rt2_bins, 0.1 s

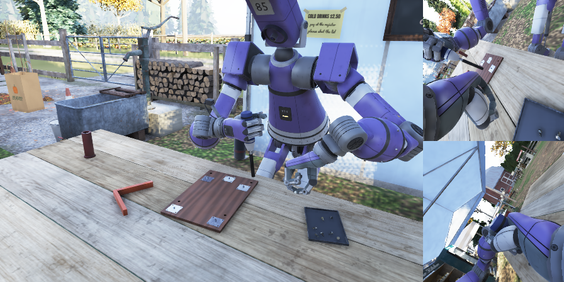R 413 90 255, -62 76 18, 78 63 1, 0, tips 34 65 102, 20 38 68, 6 37 67, -10 34 61. L 465 212 69, 29 0 -96, 16 99 4, 0, tips 18 -41 106, 19 -53 108, 7 -45 64, -10 -42 57. Base. Camera 1186 430 498, -77 -54 -35, -58 82 0

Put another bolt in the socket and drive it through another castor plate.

0 133 129 133 135 131 127 255 128 128 128 128 128 128 128 128 128 128 128 128 128 125 129 125 116 105 255 128 128 128 128 128 128 128 128 128 128 128 128 128 128 128
